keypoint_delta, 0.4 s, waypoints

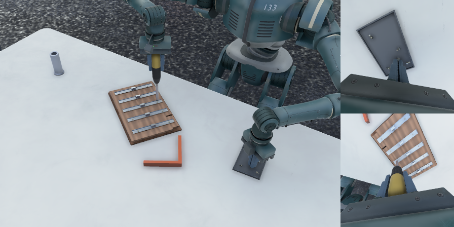R -48 739 1042, 1 100 1, -100 1 -1, 33. L 287 905 719, -1 100 1, 46 1 -89, 2. Base. Camera 1692, 0 68 73, 100 -1 0

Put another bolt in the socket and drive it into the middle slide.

R526467484468501500533500501 L482481514469495564464486548 B500500500
